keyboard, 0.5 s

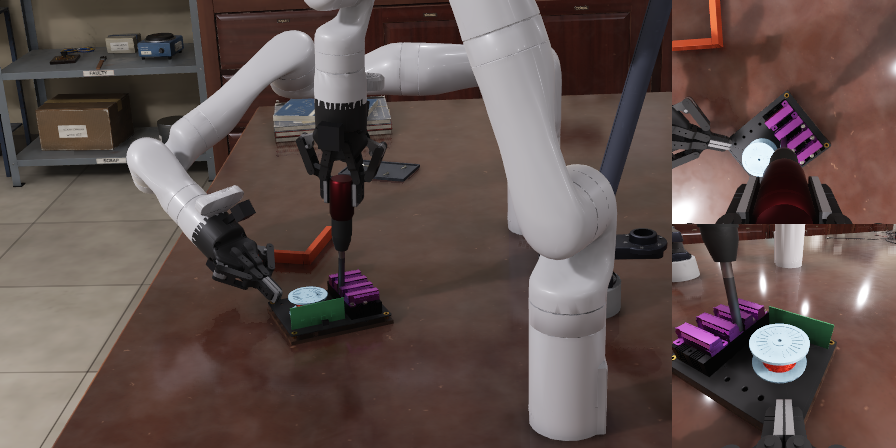R -154 728 1604, 63 50 -59, -67 -2 -74, 0. L -27 556 1566, -5 99 9, 94 7 -34, 37. Camera 1524, -2 36 93, 100 7 0

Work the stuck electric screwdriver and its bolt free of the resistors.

R> d2 r8 s2 L> a7 r2 w2 l2 x9
